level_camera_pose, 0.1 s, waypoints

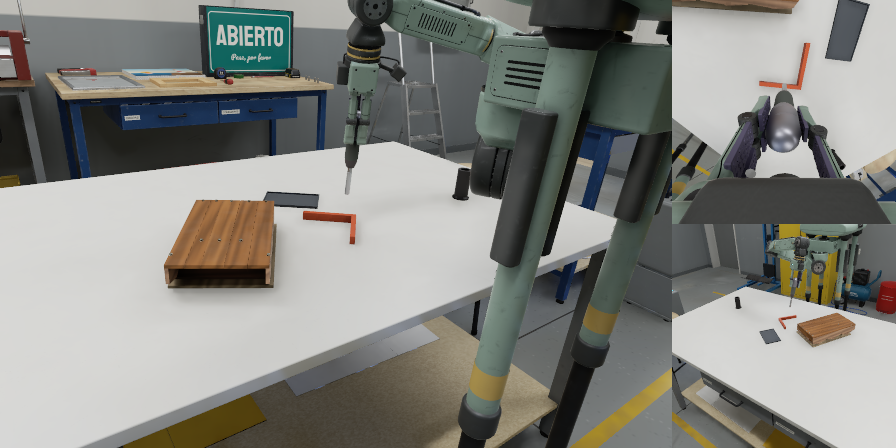R 50 209 963, -3 98 21, -8 -21 97, 33. Base. Camera 460, 2 40 92, 100 -5 0
R512552491497598521492479597033 B500500500

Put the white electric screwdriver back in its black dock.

R529551507497597523492477597015
